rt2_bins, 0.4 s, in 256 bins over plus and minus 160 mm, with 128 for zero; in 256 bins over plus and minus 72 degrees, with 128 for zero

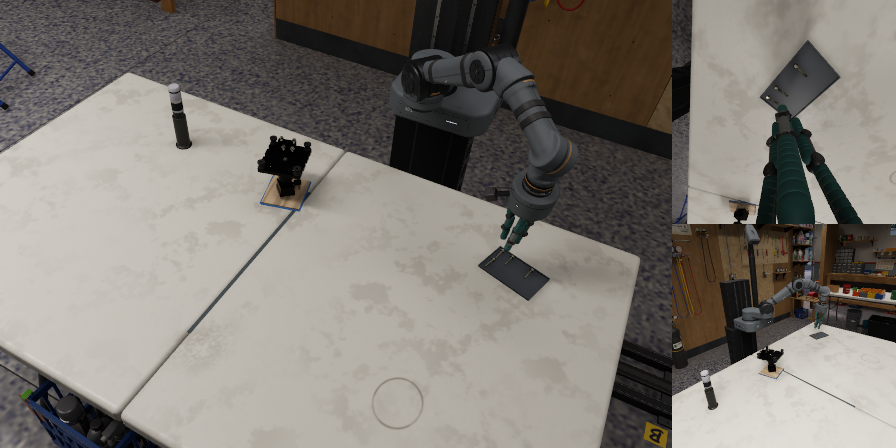R 469 368 96, -13 -7 -99, 42 90 -12, 21. Base. Camera 1534 391 1098, -64 -29 -71, -45 89 4

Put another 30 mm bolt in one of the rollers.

0 115 170 104 134 120 175 212 128 128 128
